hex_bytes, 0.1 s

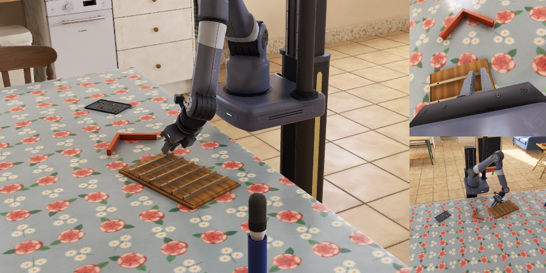R -130 731 1614, -46 75 47, 72 0 70, 16. Base. Camera 773, -1 40 92, 100 3 0

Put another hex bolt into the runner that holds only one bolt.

8A08157ED7C380B758DB5800800800
